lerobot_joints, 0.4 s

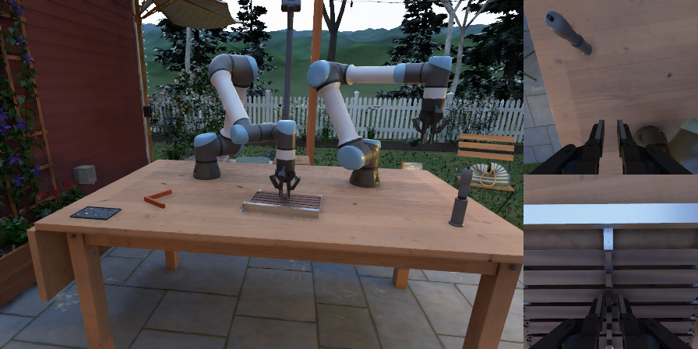R joints 38 22 111 133 90 -134, 405 19 51, -1 0 -100, -13 -99 0, 18. L joints -54 -28 119 91 90 -61, 338 573 290, -1 0 -100, -13 -99 0, 18. Camera 1563 52 470, -95 -11 -28, -12 99 1
{"right_j1.pos": 38.0, "right_j2.pos": 21.6, "right_j3.pos": 111.3, "right_j4.pos": 132.7, "right_j5.pos": 90.1, "right_j6.pos": -134.3, "right_grip.pos": 21, "left_j1.pos": -53.8, "left_j2.pos": -28.4, "left_j3.pos": 119.2, "left_j4.pos": 90.9, "left_j5.pos": 90.1, "left_j6.pos": -61.2, "left_grip.pos": 21}

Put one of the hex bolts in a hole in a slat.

{"right_j1.pos": 31.9, "right_j2.pos": 15.3, "right_j3.pos": 113.9, "right_j4.pos": 128.8, "right_j5.pos": 89.8, "right_j6.pos": -129.7, "right_grip.pos": 21, "left_j1.pos": -53.8, "left_j2.pos": -28.4, "left_j3.pos": 119.3, "left_j4.pos": 90.9, "left_j5.pos": 90.1, "left_j6.pos": -61.3, "left_grip.pos": 21}
